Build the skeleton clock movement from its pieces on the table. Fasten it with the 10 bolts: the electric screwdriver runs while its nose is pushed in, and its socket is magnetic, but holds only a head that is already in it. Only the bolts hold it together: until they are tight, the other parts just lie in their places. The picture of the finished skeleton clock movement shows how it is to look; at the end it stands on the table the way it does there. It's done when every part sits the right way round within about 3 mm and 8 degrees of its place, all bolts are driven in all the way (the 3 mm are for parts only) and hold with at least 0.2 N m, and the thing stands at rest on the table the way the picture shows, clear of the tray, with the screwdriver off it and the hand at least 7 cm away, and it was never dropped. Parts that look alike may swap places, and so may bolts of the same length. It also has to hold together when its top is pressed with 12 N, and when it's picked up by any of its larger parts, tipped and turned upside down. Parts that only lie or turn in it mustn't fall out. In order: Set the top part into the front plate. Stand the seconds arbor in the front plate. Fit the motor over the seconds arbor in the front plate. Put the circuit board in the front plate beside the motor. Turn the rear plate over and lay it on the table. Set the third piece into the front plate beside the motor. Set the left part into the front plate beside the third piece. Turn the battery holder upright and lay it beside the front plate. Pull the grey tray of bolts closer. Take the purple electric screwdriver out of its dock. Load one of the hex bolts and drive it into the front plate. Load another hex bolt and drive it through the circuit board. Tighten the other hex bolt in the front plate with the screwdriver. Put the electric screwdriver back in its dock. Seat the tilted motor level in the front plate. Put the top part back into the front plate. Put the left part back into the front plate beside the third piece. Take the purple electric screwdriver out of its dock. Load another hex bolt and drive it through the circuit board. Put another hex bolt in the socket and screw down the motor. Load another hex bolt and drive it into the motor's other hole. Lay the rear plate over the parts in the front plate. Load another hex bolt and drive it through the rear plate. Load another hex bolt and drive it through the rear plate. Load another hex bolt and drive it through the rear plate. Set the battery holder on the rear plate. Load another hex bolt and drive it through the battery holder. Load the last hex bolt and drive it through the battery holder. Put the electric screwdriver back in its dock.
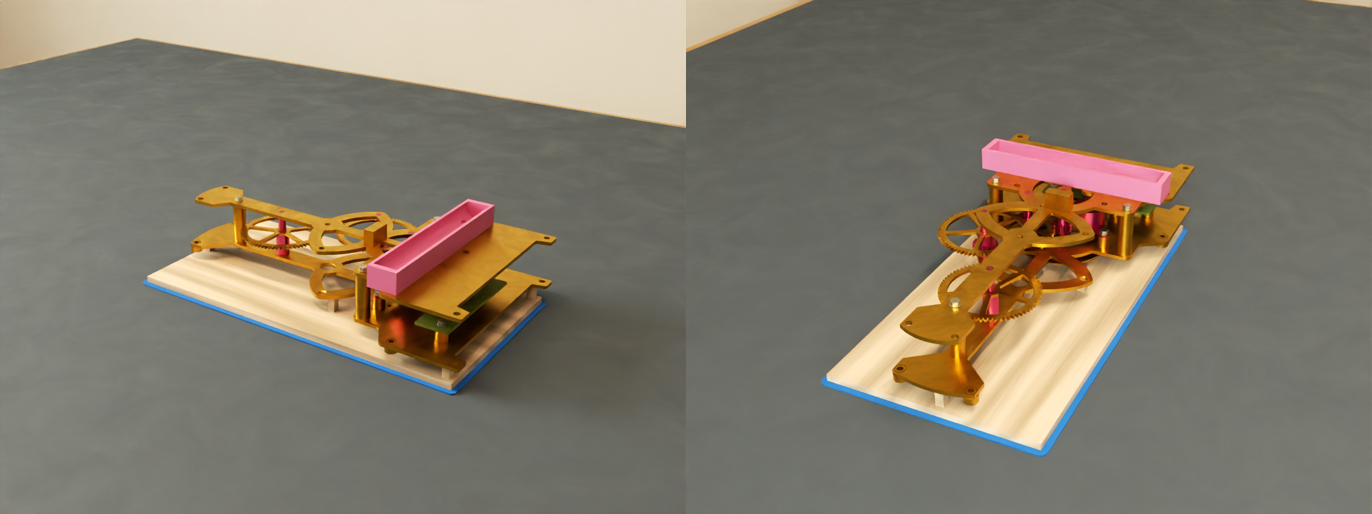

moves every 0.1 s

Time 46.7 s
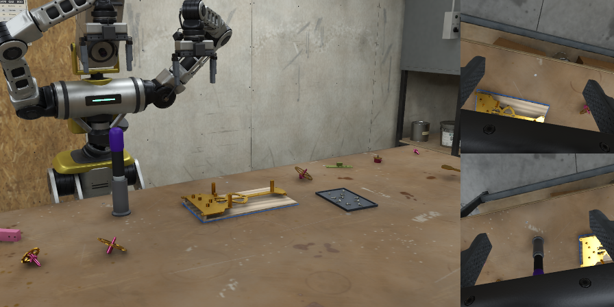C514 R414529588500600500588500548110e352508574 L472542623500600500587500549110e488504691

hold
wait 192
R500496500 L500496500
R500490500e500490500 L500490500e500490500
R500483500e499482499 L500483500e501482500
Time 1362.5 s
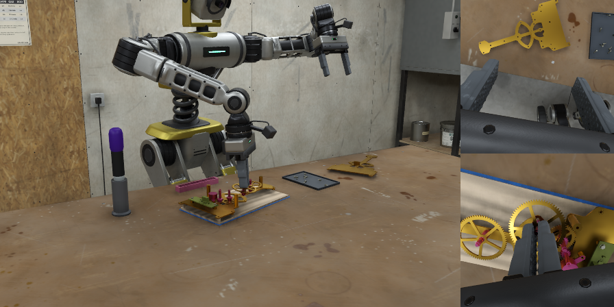C514 R509599540509600498471500404004e438517556 L590539655521591463413500451083e583517742

R500508500
R500504500
hold
R500500500
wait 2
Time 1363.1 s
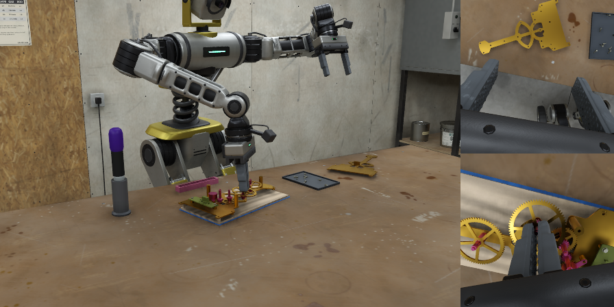C514 R509600540509600498471500404004e439518556 L590539655521591463413500451083e583517742

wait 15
R500501500
R500503499
R501504499
R501503500500501499500
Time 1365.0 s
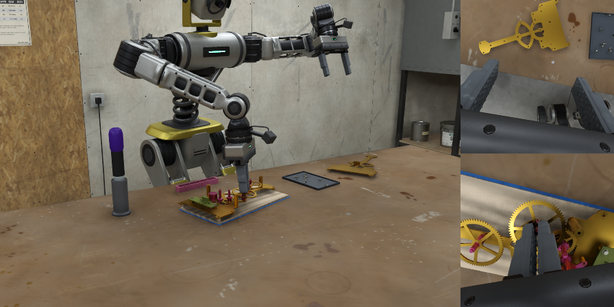C514 R509601539509600498471500404004e439519556 L590539655521591463413500451083e583517742

R501502500499501497500
R502502500499500496500
R501502500499499495500
R500502501498500495500
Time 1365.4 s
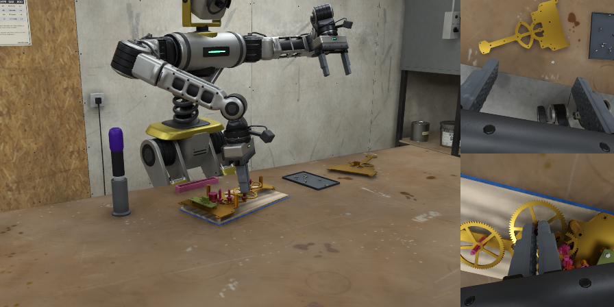C514 R510601539514599496470500405004e437519556 L590539655521591463413500451083e583517742

R499502501498500495500
R499502500499500496500
R499502500
R499502500500500499500
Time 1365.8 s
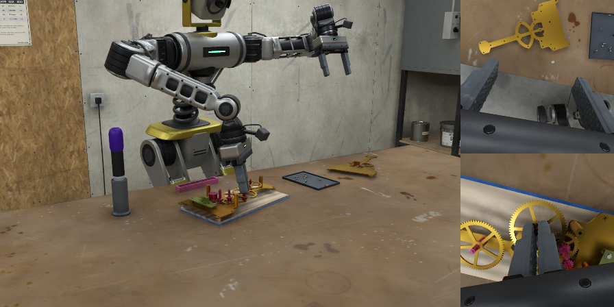C514 R509601539520598494470500405004e433519556 L590539655521591463413500451083e583517742

R499502500500500498500
R498503501499500497500
hold
R498503501500500499500
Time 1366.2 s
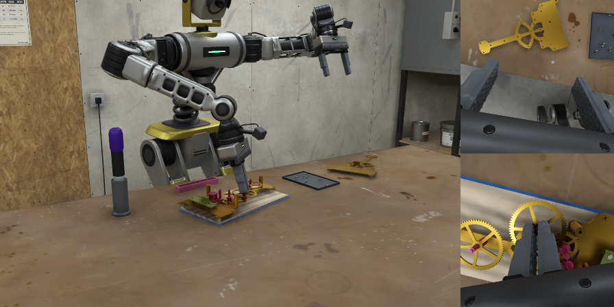C514 R509601540523597493470500405004e431520556 L590539655521591463413500451083e583517742

hold
hold
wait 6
R498503500500500501500
R498503500498500501500
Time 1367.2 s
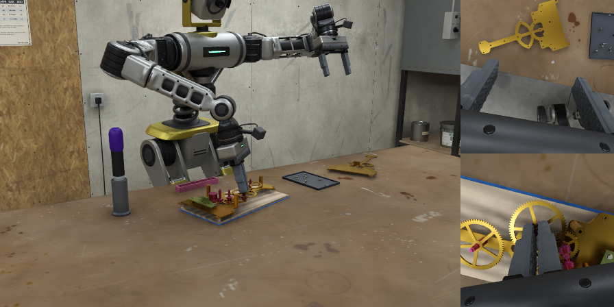C514 R509601540524597492470500405004e430520556 L590539655521591463413500451083e583517742

R498503501496500502500
R498502500494500503500
R498501500494500503500
R499500500495500502500
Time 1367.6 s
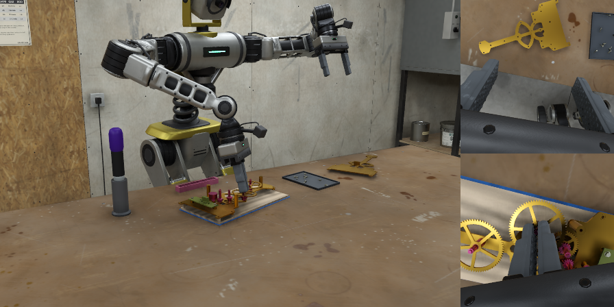C514 R509601540522596485470492405004e431519556 L590539655521591463413500451083e583517742

R500500500495500502500
R500499500496500502500
hold
R500499500498500500500
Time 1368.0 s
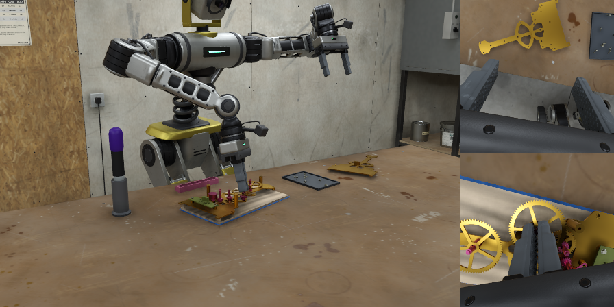C514 R509601540520596480470486406004e432518556 L590539655521591463413500451083e583517742

Re503496500
R501500501500500500500 Le501503499
R501501502502500500500
R501501502503500499500
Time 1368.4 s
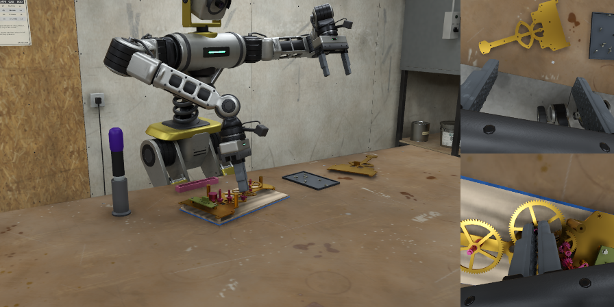C514 R509601540520596480470486406004e433518556 L590539655521591463413500451083e583518742

R501500501504500498500
R500500500505500498500
R499500499505500498500
R499501499504500499500
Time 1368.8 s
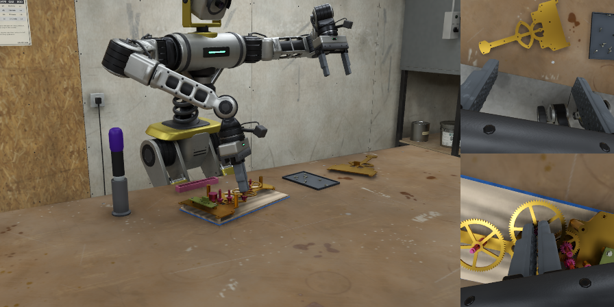C514 R509601540522596485470492405004e431518556 L590539655521591463413500451083e583518742

R499501499503500499500
hold
R500501500502500500500
R500502499502500500500
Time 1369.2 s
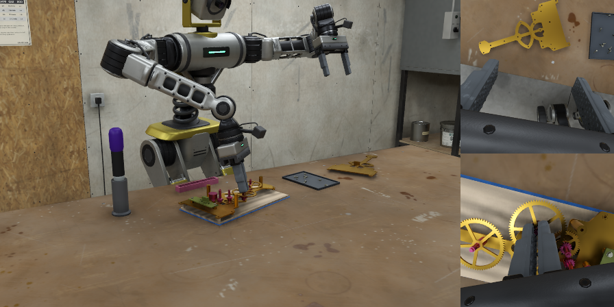C514 R509601540524597490470497405004e431519556 L590539655521591463413500451083e583518742

R499503499502500500500
R499503499502500499500
hold
R499503499501500500500
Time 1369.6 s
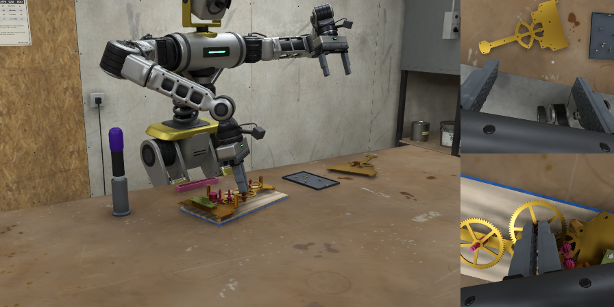C514 R509601540525597492470500405004e430519556 L590539655521591463413500451083e583518742

hold
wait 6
R499502500
R500499500
R500498499
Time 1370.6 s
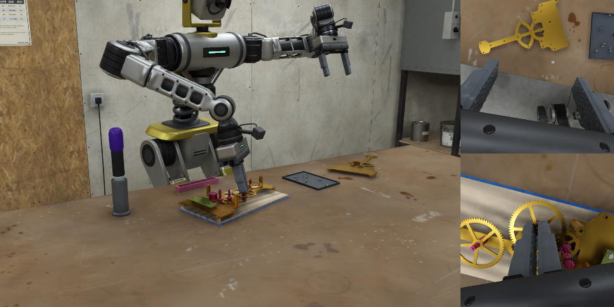C514 R509601540524597493470500405004e430519556 L590539655521591463413500451083e583518742

hold
R500500499
R500502500
R500502500
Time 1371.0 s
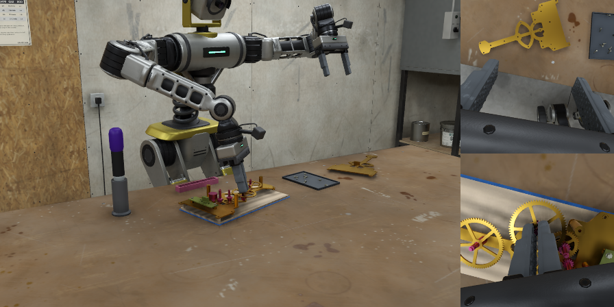C514 R509601540524597493470500405004e430519556 L590539655521591463413500451083e583518742

R500502500
R499503500
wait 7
R500502500
R499500500
R500499500
hold
hold
hold
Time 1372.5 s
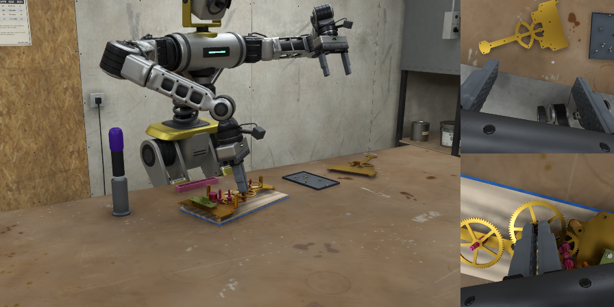C514 R509601540524597493470500405004e430519556 L590539655521591463413500451083e583518742

R500502500
R500503500
R500503500
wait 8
R500501500
R500499500
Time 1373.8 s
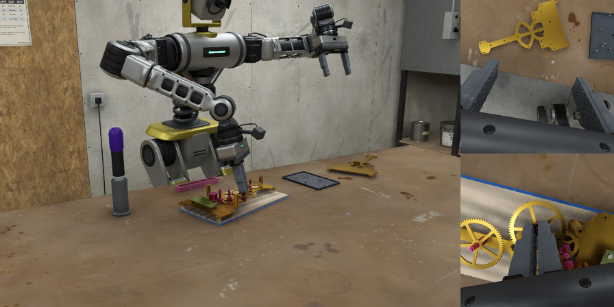C514 R509601540524597493470500405004e430519556 L590539655521591463413500451083e583518742

hold
R500500501
R500501501
R500502500
R500503500
hold
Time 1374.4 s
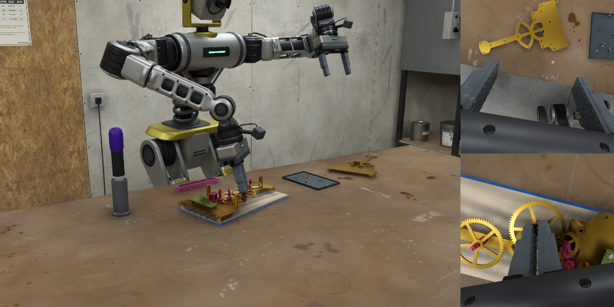C514 R509601540524597493470500405004e430520556 L590539655521591463413500451083e583518742

R500504499
hold
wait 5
R500503500
R500501500
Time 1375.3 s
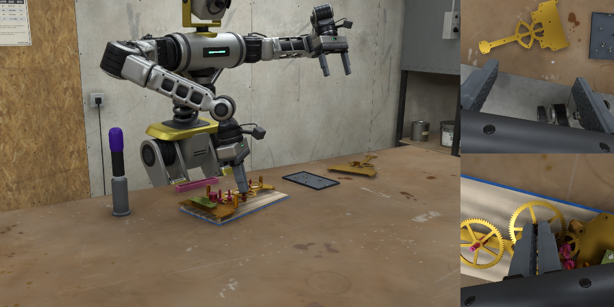C514 R509601540524597493470500405004e430520556 L590539655521591463413500451083e583518742

R500499500
R499499500
R499500500
R500501500
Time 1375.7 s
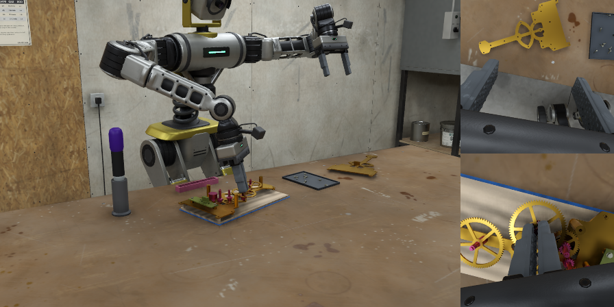C514 R509601540524597493470500405004e430519556 L590539655521591463413500451083e583518742

R500503500
R500503500
R500504500
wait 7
R500504500500500501500
R500503500501500503500
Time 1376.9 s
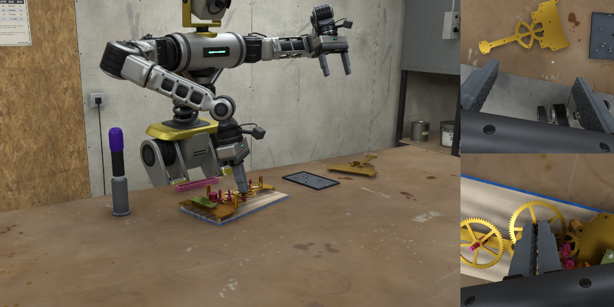C514 R509601540524597492470500405004e430520556 L590539655521591463413500451083e583518742

R500502500502500505500
R500502500502500506500
R500501500502500507500
R500500500502500506500
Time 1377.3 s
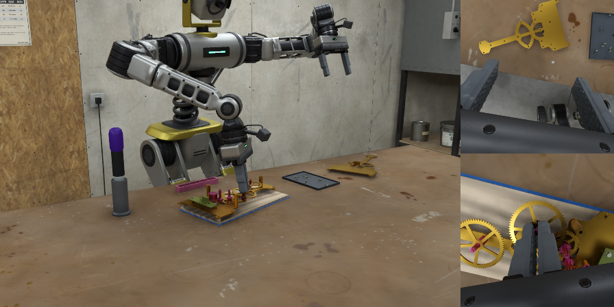C514 R509601540518598495470500405004e435519556 L590539655521591463413500451083e583518742

R500500500502500505500
R500500500501500503500
R500499500500500502500
R500499500500500502500
